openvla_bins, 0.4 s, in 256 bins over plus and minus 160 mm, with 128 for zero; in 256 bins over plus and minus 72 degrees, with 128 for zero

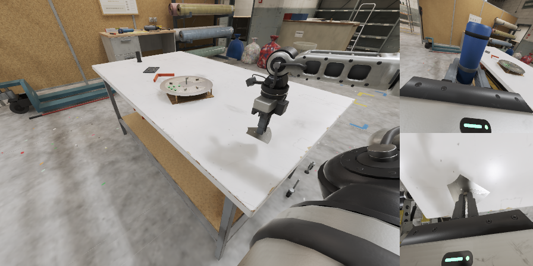R 203 -12 517, 0 78 62, 72 -43 55, 7. L -464 22 187, -35 -57 74, 94 -22 27, 34. Base. Head -40 38. Camera 398, 0 -79 -62

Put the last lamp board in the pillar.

158 90 138 128 117 120 0 128 128 128 128 128 128 0 128 128 128 128 128
